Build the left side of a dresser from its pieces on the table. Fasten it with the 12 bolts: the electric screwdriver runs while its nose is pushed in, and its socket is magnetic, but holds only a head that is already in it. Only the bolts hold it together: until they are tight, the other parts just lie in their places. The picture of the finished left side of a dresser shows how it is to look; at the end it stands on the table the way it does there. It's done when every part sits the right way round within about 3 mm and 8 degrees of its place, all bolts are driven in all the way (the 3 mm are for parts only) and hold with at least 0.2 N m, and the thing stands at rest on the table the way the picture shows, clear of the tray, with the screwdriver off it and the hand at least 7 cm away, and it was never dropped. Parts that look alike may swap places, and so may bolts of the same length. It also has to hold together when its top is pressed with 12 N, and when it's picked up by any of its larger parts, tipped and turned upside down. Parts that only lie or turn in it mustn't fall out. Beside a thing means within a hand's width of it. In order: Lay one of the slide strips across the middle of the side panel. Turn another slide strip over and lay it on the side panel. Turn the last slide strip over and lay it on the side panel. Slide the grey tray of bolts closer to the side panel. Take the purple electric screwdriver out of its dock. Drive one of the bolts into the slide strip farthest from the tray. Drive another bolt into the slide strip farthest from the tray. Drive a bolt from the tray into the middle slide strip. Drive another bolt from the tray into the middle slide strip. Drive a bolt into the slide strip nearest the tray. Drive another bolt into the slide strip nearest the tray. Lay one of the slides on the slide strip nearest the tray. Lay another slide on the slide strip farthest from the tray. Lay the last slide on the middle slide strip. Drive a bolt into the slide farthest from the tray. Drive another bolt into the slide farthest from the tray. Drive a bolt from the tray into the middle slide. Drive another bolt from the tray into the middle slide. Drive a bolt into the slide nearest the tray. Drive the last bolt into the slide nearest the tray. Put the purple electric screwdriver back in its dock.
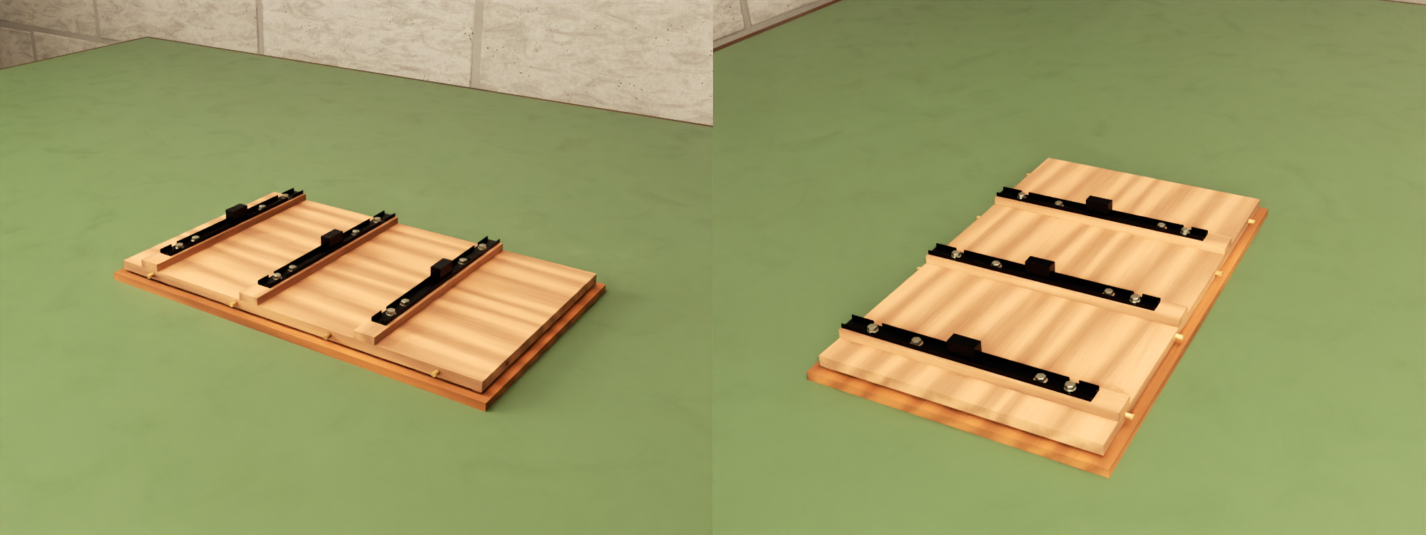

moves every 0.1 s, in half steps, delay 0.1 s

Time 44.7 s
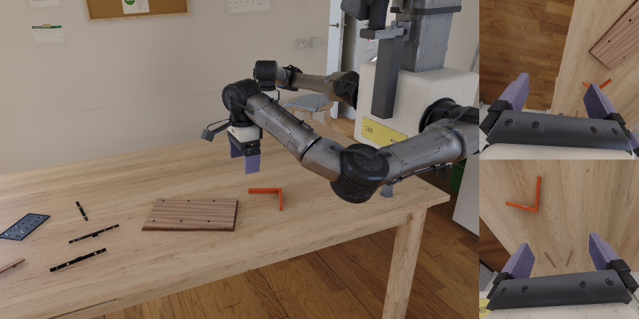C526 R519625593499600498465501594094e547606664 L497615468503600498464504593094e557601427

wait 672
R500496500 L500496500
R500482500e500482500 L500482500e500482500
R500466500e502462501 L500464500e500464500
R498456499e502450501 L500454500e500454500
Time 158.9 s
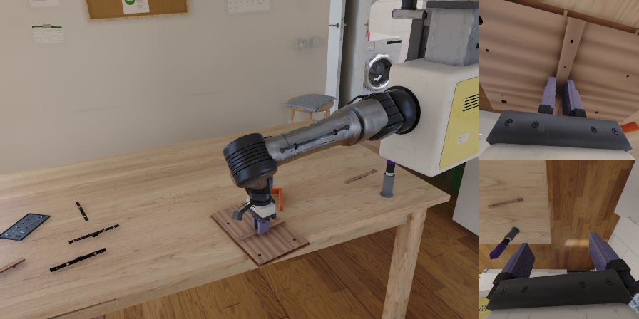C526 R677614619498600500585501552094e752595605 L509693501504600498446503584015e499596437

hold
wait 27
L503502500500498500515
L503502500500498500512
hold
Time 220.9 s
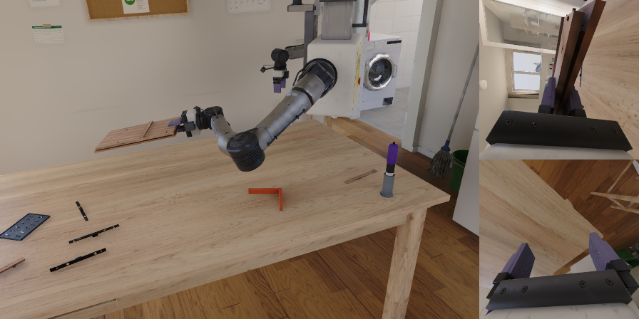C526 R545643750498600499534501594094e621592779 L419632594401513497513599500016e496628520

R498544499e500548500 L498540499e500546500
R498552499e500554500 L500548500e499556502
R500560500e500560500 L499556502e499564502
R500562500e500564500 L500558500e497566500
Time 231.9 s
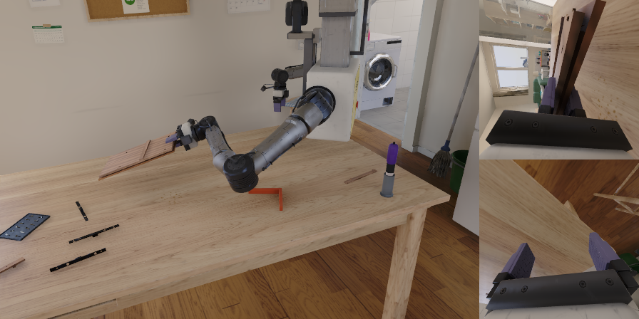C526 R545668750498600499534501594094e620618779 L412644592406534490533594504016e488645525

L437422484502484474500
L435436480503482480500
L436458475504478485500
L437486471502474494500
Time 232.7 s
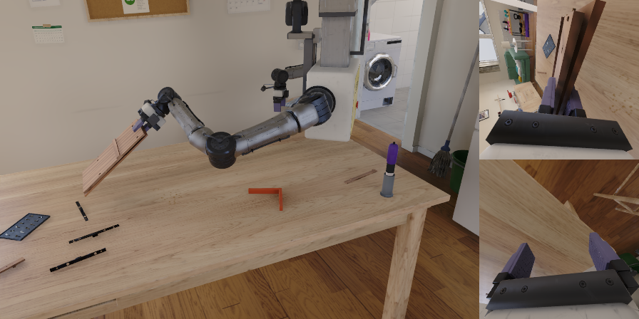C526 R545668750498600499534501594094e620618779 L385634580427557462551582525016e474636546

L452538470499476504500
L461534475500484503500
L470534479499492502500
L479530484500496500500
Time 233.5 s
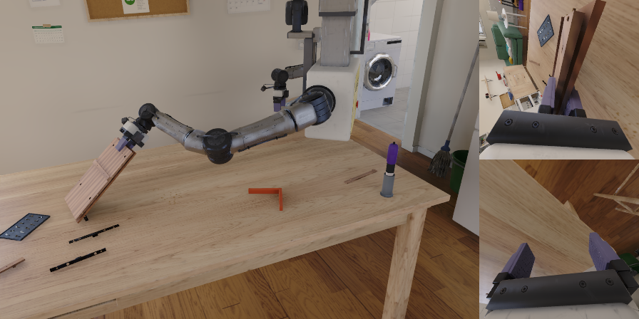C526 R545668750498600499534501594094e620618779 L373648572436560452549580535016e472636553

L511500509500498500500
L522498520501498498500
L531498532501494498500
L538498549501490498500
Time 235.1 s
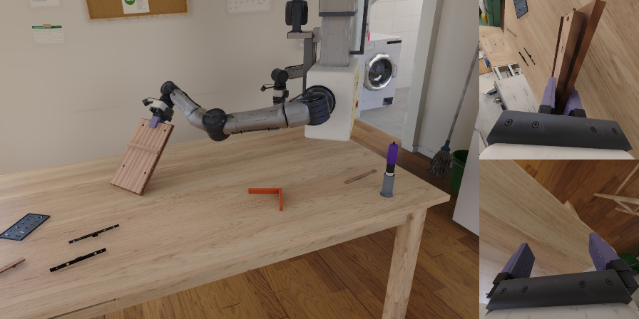C526 R545668750498600499534501594094e620618779 L399643626462570439538572558016e468623594

L546484574509498495500e501444534
Re500500500 L548480572511500493500e506450535
L545480573512500494500e508460539
Re500506500 L545482573512500494500e511470544
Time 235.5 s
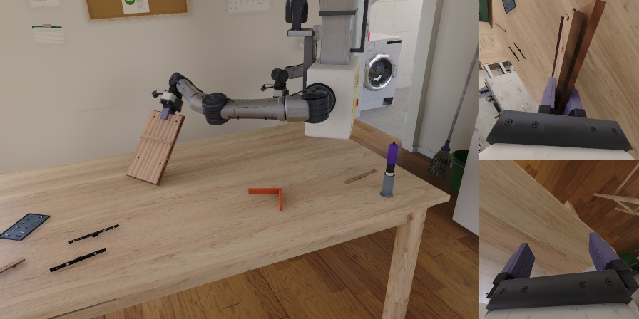C526 R545668750498600499534501594094e620618778 L409640641466574442540567563016e469613602

L545480573513500493500e514466544
Re502508501 L543486572511500493500e519468548
L543482574515500494500e520462549
L543484574515502494500e522464547
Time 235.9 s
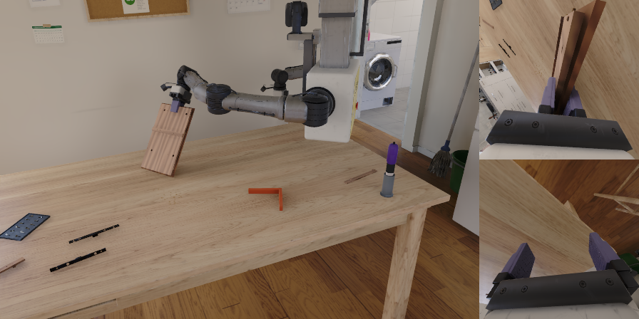C526 R545668750498600499534501594094e620619779 L419636656470580448543559568016e473606612

Re500498500 L542488570512502494500e523472548
L539486564512500494500
L534490557511500496500
L528494545507500498500
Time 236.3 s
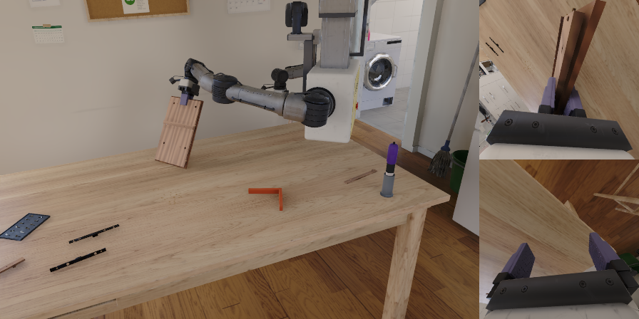C526 R545668750498600499534501594094e620618779 L427634671473584454546553571016e478602623

L520494533507500498500
L508492516
L500488503506498499500
L491478488
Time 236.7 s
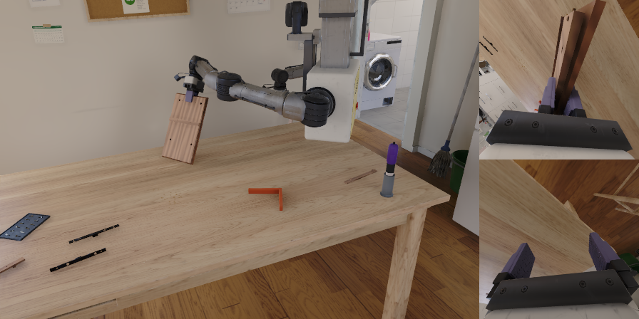C526 R545668750498600499534501594094e620618779 L431633676474586456547551572016e480601625

L484466475e490474480
L480458467e492464478
L481456470496500502500
L484464478
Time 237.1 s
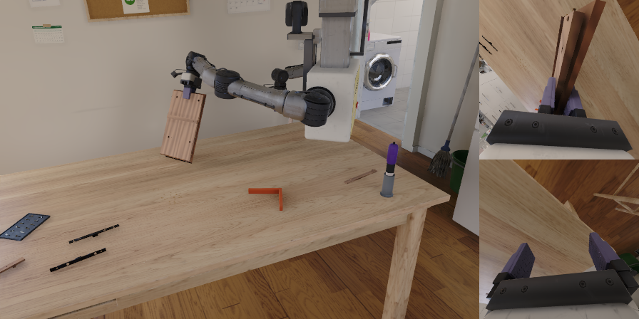C526 R545668750498600499534502594094e620618779 L428626671475587457547549574016e479596621

L488474486
L492486491
hold
hold
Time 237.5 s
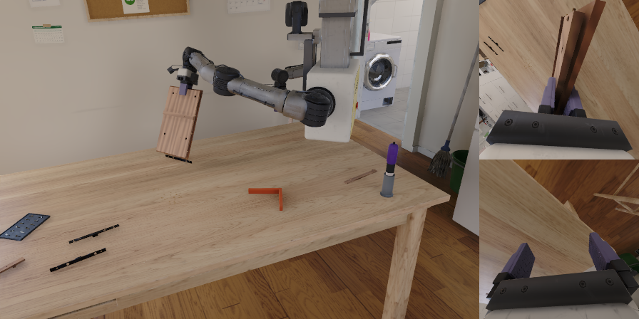C526 R545668750498600499534501594094e620618779 L425622668475587457547550573016e478594620

L502496501
hold
L500496500497500500500
hold
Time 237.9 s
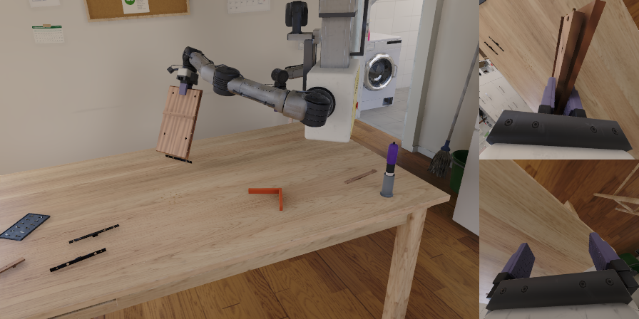C526 R545668750498600499534501594094e620618779 L426622668475587457547550573016e478594620

hold
hold
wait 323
L499498494498502503500e496490489
L498500486495504504500
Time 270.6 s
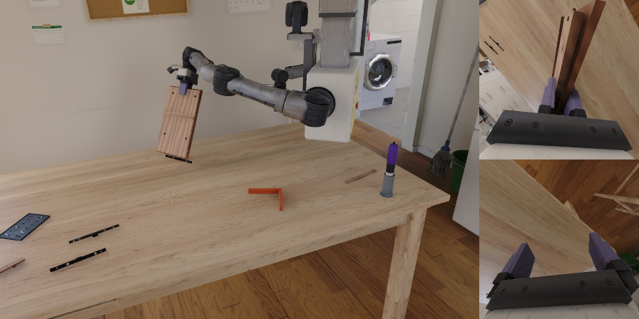C526 R545668750498600499534501594094e620618779 L426622668475587456547550573016e478594619

L496502469494506505500e482484458
L497506455489510507500e478474437
Re500504500 L495506438487514510500e480462421
L492510425487516510500e487456416
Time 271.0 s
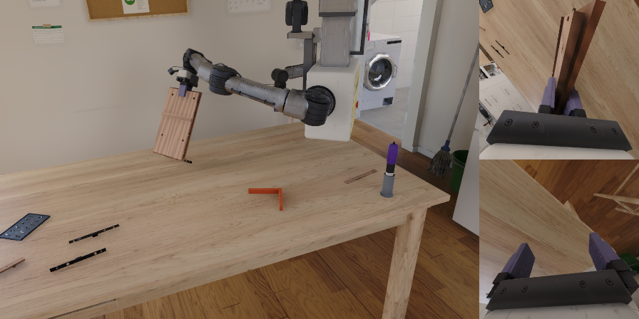C526 R545668750498600499534502594094e620617779 L425623661468583454549556567016e474589607

L489512413484516511500e492454413
L488510407484516511500e493462411
L490510409484516511500
L491510407486516512500
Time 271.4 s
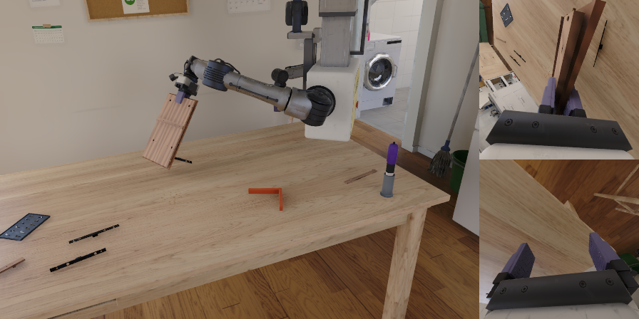C526 R545668750498600499534502594094e620618779 L422626642456576452552565555016e472581587

L487512406487516510500e500490409
L486514408488516509500
L486512408491514508500
L486510403492514507500
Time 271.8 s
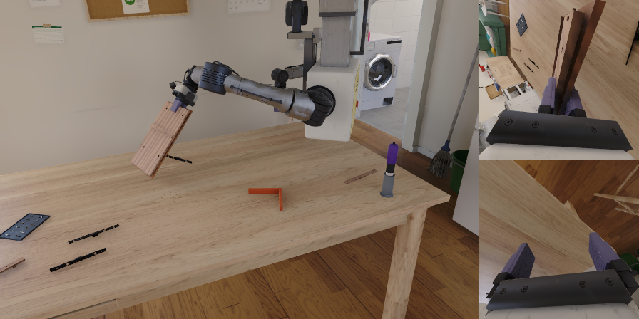C526 R545668750498600499534502594094e620618779 L419629622444568453554573542016e472581566

L486510398492514507500
L487506396494514508500
L487508396494512508500
L485510395494512508500
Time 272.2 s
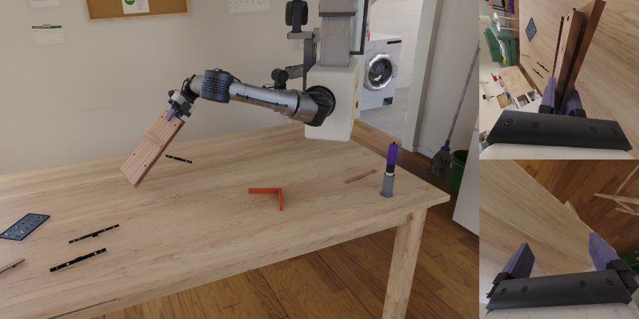C526 R545668750498600499534502594094e620618779 L416631600436564458555577533016e477584544

L483512395494514508500
L481510397494514508500
L479510397495512506500e549526414
L477510399496512505500
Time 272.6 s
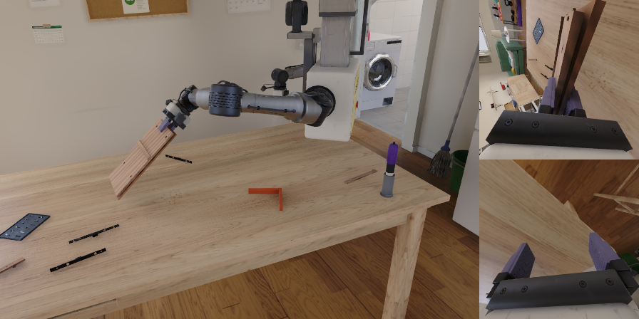C526 R545668750498600499534502594094e621618779 L412634578429560463554580525016e486590523

L476506400496512505500e551546421
L476506398495512506500
L475508399496512505500
L475508402496512505500
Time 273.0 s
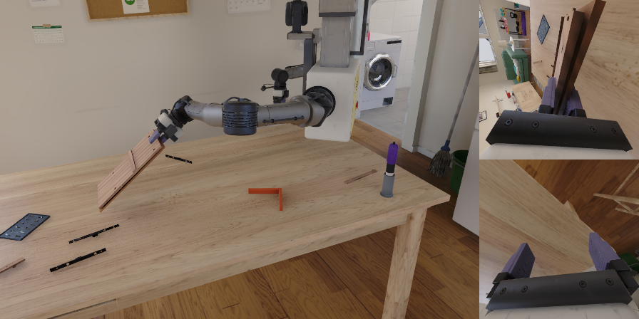C526 R545668750498600499534502594094e620618779 L407637557424558470555582518016e497599508

L473506401498512506500
L473506401498512506500
L471504401496510505500
L469500403496510505500e533512477
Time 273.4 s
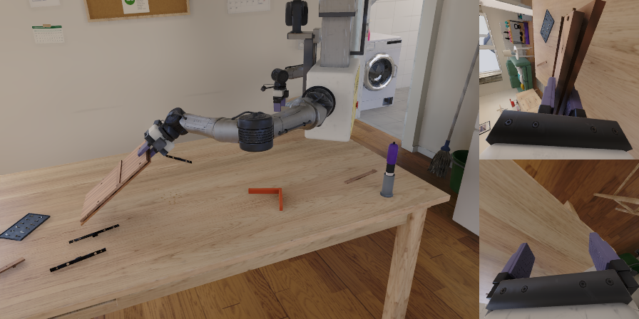C526 R545668750498600499534502594094e620618779 L401639535421557478556582512016e507606499

L469500410499510504500
L472504422499508504500
L474512442499506502500
L476516466500504500500
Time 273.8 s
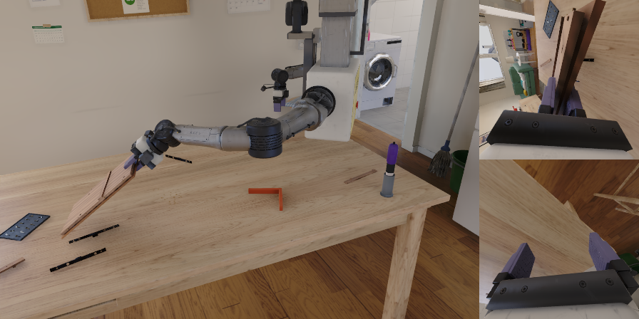C526 R545668750498600499534502594094e620618779 L395641517419556484556583507016e510607497

L475520486498502499500
L480522497498500499500
L484520501501498498500
L487518500501500498500
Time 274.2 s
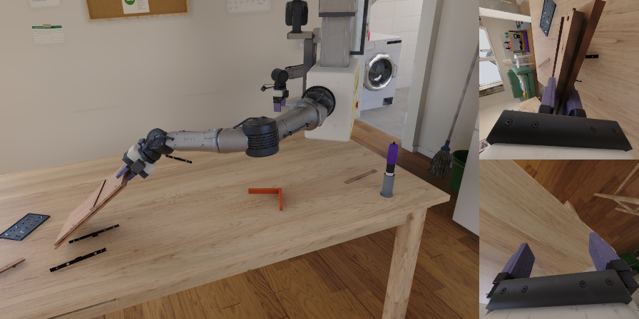C526 R545668750498600499534501594094e620618779 L390646514421559485559580506016e506607500

L496510499500500500500
L508504503
L522502507500498500500
L536500513500496497500
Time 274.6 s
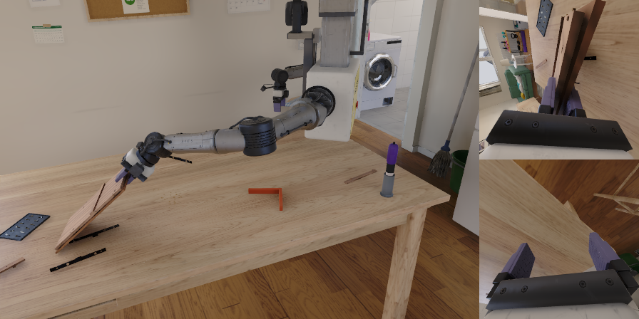C526 R545668750498600499534501594094e620618779 L391649515421560485559580507016e507607499

L551496522500494497500
L563496534500492497500
L568498546501486496500
L571498558504482495500
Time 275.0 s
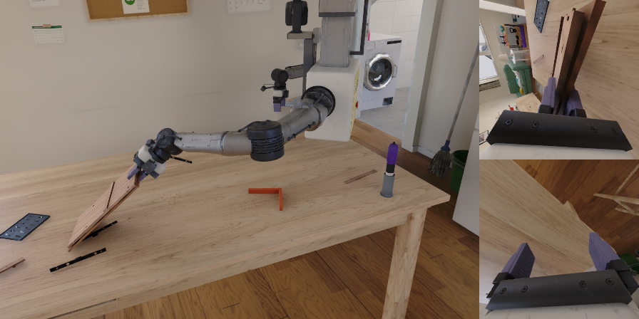C526 R545668750498600499534502594094e620618779 L402648520422560479559580510016e513610495

L575498561505482494500
L577500557505486491500
L579498549507490488500
L581494543507492488500
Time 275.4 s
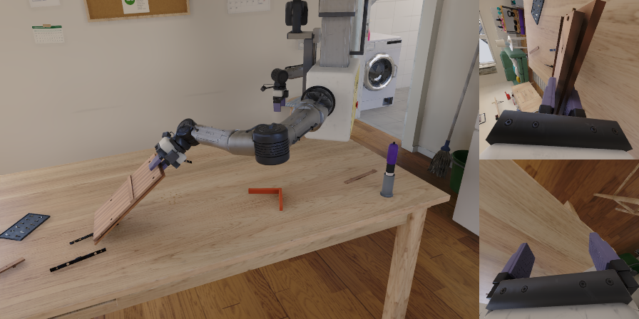C526 R545668750498600499534501594094e620618779 L418647532426560470558580518015e516611493

L579486541507494488500
L576478546505492486500
L568476556506486489500
L560478567505482491500
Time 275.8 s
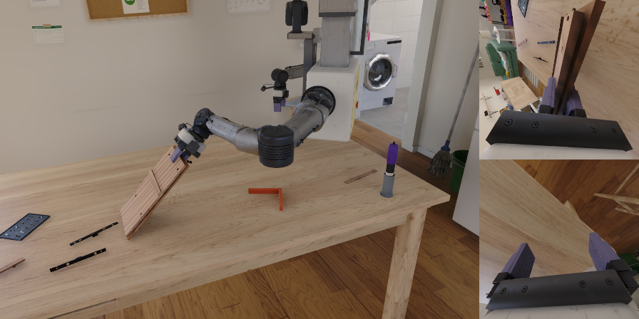C526 R545668750498600499534502594094e620618779 L435643541435568467563573527016e516610493

L549482574506478492500
L538484578506474492500e432450548
L529486576505474494500
L521484567505476494500
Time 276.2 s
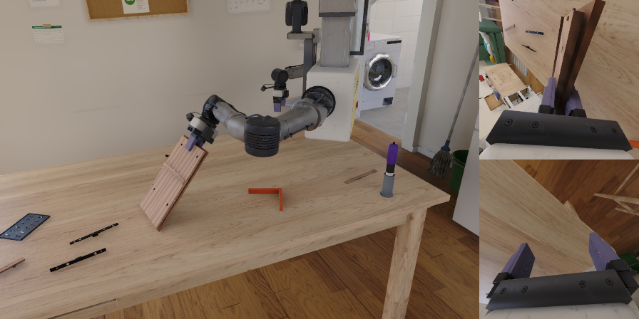C526 R545668750498600499534501594094e620619779 L446640556446573459560568542016e503601503

L512488553505482494500e454462546
L507492536502488497500
L502490520502494497500
L496486505
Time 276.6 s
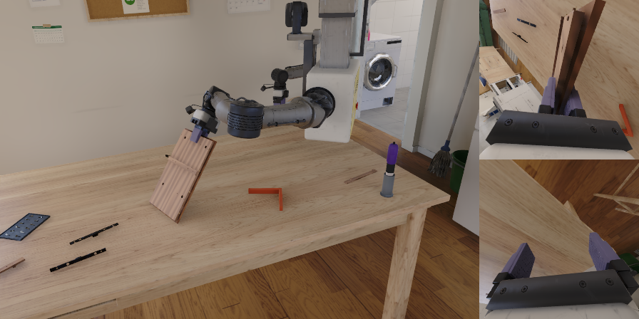C526 R545668750498600499534501594094e620619779 L449638566455576454557564551016e496596511

L486478492
L478468480
L473462476
L474460478
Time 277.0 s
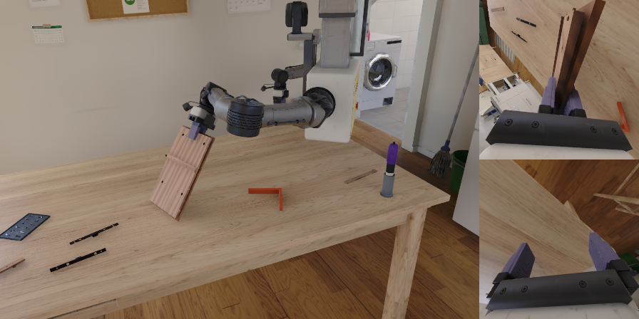C526 R545668750498600499534501594094e621619779 L446634564456578455558563552016e497595509

L481464482
L485472486
L493484492
L497492498
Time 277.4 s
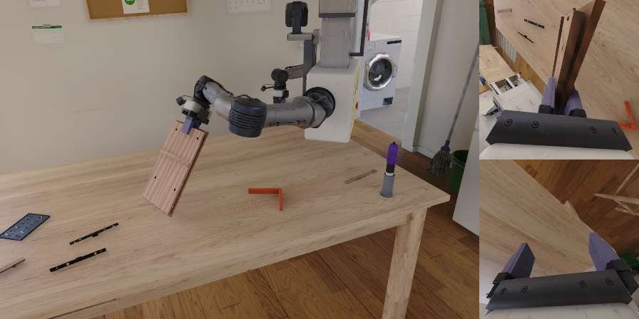C526 R545668750498600499534501594094e621619779 L442628560456578455558563552016e499594508

hold
hold
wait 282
L495496496498500503500
L489496491498502503500
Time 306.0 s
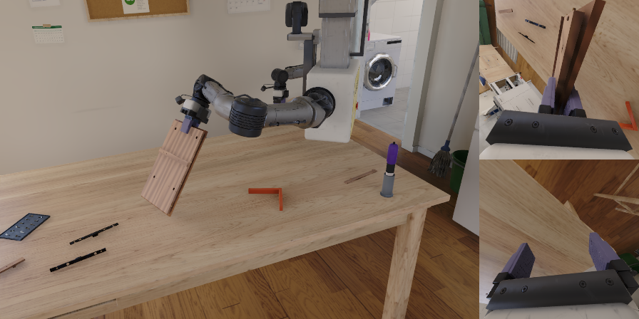C526 R545668750498600499534501594094e620619779 L442627560456578455558563552016e499595508

L479496481496508505500
L465496470495514506500
L452496458495516506500
L443494446495520506500
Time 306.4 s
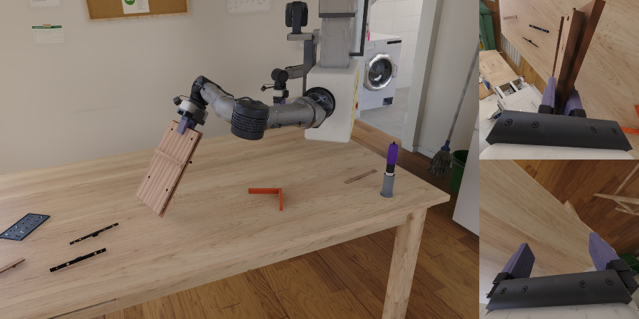C526 R545668750498600499534501594094e621619779 L436627555450576458560565547016e502597505

L438492439494522508500
L435492437494524508500
L434494436494524505500
L429500435495522506500
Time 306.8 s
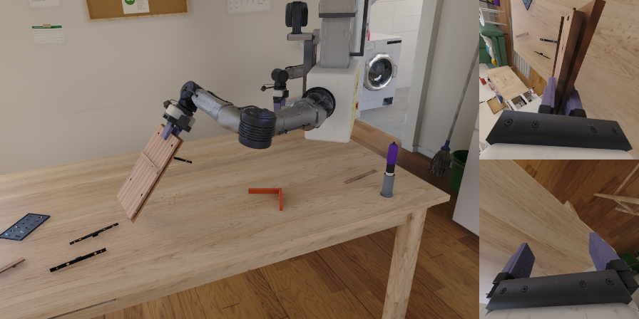C526 R545668750498600499534501594094e621619779 L422626543441573466564569534016e507602500

L429504435495522506500
L430506433495522506500e506504495
L433508433496522505500
L430510433498520506500
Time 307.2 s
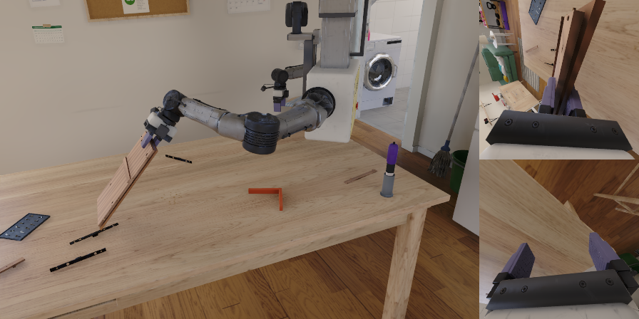C526 R545668750498600499534501594094e621619779 L407628529434571475568571521016e508604499

L429512438498518506500
L433512443498518506500
L442514450496514505500
L453518463498508503500
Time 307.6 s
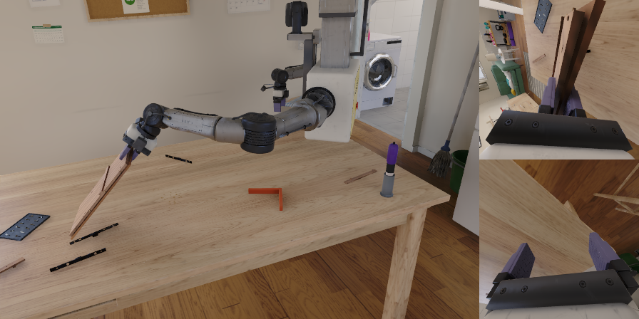C526 R545668750498600499534501594094e620619779 L392632516430570485569572511016e504604502

L463520476498506499500
L470522487500504497500
L475522493501500498500e476494522
Re500500500 L480520497500498500500
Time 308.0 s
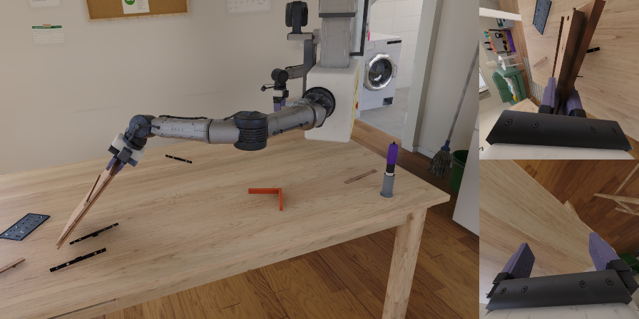C526 R545668750498600499534501594094e620620779 L385638511431572488571570508016e498604507

L484512495498498499500e483498515
L487508497
L490508500500500500500
L496506499
